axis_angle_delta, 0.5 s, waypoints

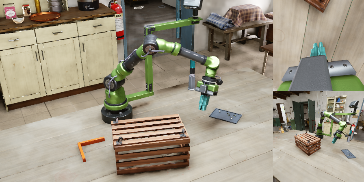R 323 327 128, 14 -31 -94, -91 -41 0, 6. Camera 1514 -548 981, -81 36 -46, 42 90 -4

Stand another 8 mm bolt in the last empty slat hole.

position: 3.6 -8.4 4.7; rotation: -0.89 -0.44 0.08 30.7; gripper: 0.0
